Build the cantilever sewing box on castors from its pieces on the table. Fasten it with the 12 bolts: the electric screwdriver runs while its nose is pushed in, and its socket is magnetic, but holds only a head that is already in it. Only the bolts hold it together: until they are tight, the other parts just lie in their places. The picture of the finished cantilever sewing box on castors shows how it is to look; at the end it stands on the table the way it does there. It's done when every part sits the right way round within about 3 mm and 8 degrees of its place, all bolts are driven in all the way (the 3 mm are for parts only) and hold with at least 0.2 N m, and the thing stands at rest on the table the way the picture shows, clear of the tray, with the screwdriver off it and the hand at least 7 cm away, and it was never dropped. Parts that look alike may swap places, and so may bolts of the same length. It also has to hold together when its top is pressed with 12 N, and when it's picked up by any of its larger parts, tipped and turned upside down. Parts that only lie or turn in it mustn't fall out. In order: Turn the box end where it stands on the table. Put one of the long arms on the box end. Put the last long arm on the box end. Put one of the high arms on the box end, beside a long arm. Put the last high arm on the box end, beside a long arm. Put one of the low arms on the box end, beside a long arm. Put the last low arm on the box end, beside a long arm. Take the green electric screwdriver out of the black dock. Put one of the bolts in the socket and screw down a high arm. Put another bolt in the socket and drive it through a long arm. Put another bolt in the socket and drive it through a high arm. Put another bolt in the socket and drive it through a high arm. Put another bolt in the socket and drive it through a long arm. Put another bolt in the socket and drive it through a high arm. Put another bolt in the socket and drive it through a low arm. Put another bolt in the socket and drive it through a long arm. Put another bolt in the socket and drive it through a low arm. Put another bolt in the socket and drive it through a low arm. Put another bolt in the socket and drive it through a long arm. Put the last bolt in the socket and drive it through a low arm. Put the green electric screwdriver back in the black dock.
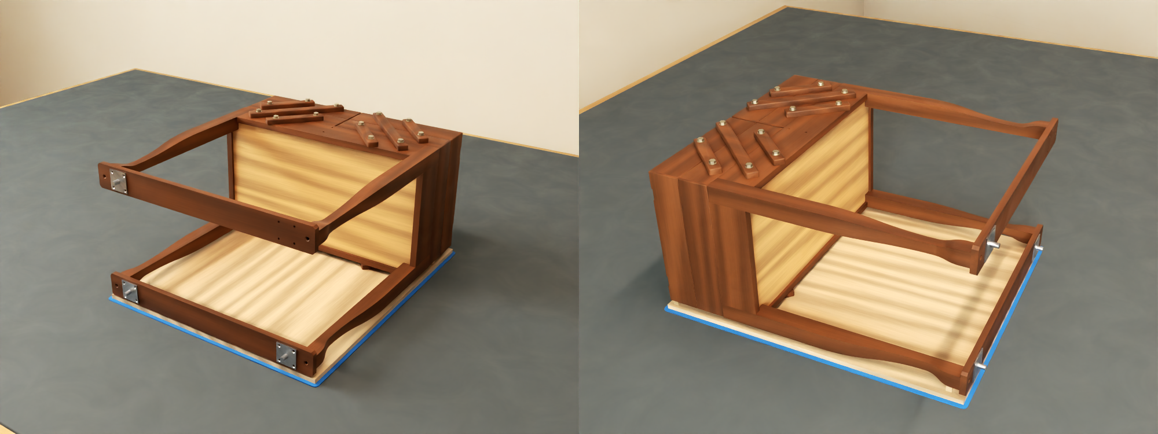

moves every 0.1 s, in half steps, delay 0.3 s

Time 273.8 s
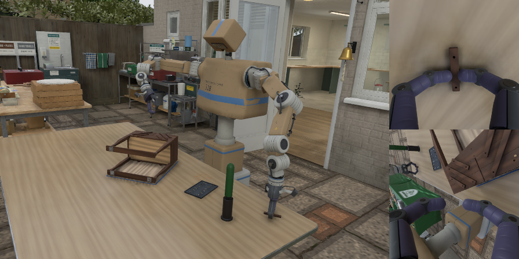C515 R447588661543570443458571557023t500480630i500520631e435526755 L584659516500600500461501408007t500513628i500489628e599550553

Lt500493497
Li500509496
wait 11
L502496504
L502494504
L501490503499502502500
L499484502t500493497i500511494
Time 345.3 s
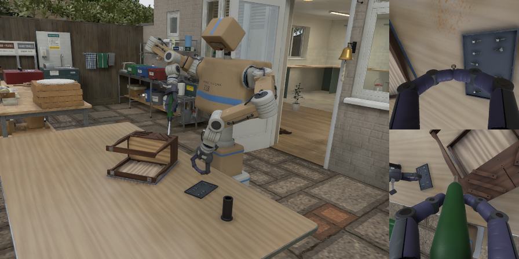C515 R472581639501584446438543566023t500481645i500520647e438499714 L508639576475589537578542453000t500506629i500493630e573549540

R537532465480470508500 L486484517532454488500
R544534459480470508500t500529485 L485484519533454486500
R546538456480470508500 L485484519535456483500
R547540454480468508500 L485484519536456481500e501510503
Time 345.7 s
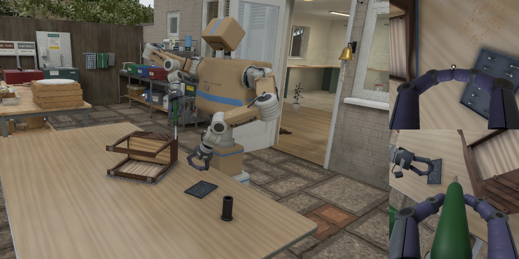C515 R480588632509576436423546544023t500481645i500520647e435511709 L504636579468582547591540492000t500506629i500493630e576552541

R544540455480472508500 L486482517533460483500
R537538458484478506500 L488482518528466487500
R530534462491486503500e509554475 L491482521521476490500
R518524473 L494482520510488495500
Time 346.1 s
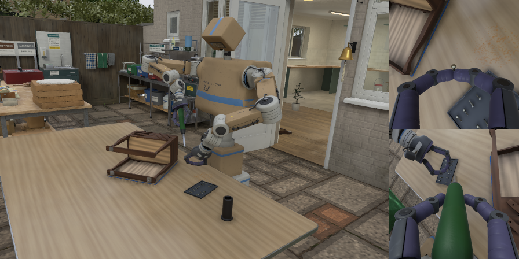C515 R489596622519568429413545521023t500481645i500520647e433529703 L501633583462574555592526529000t500506629i500493630e577554541

R510514485 L495482518
R503504495
L501494506500500500500
hold
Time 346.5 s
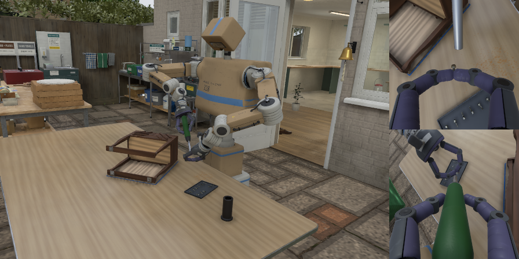C515 R493602615522566428411544514023t500481645i500520647e435537699 L499630586459571557589518541000t500506629i500493630e578555541

L501498503
hold
hold
hold
hold
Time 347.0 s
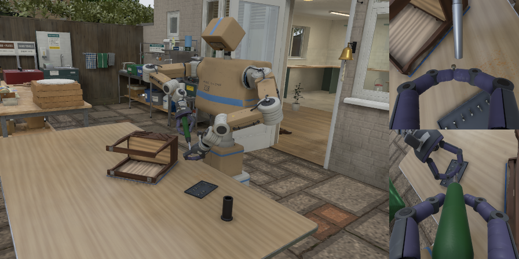C515 R494602615522566428412545514023t500481645i500520647e435537699 L499629587459571558589518541000t500506629i500493630e578555541

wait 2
L502496504
L504496508
L508494510
L507494512
L505494510
L503492509
L503492507
